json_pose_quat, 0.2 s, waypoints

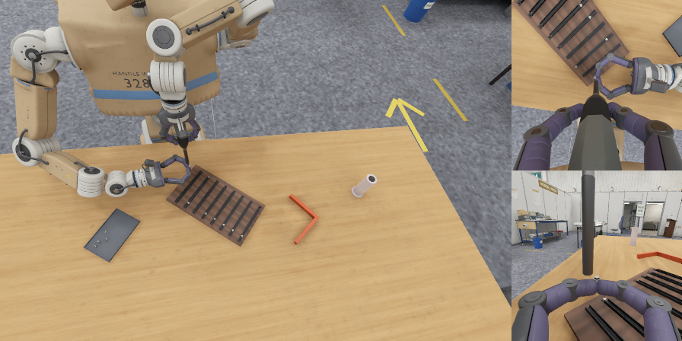R 327 28 844, 0 100 -4, 100 0 -1, 0, tips 0 -7 130, 0 6 130. L 317 20 994, -1 0 -100, 3 -100 0, 23, tips 0 19 145, 0 -20 146. Base. Camera 794 -9 1637, -42 27 -86, 35 93 12
{"right": {"position": [0.327, 0.028, 0.844], "rotation": [0.493, -0.512, -0.507, -0.488], "gripper": 0.000, "thumb": [0.000, -0.007, 0.130], "index": [0.000, 0.006, 0.130]}, "left": {"position": [0.317, 0.020, 0.994], "rotation": [0.000, -1.000, -0.013, 0.004], "gripper": 0.023, "thumb": [0.000, 0.019, 0.145], "index": [0.000, -0.020, 0.146]}, "base": [0.000, 0.000, 0.000]}

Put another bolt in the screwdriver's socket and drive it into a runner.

{"right": {"position": [0.322, 0.026, 0.845], "rotation": [0.488, -0.518, -0.501, -0.493], "thumb": [0.000, -0.004, 0.127], "index": [0.000, 0.001, 0.127]}, "left": {"position": [0.317, 0.020, 0.995], "gripper": 0.007, "thumb": [0.000, -0.003, 0.136], "index": [0.000, 0.014, 0.129]}}
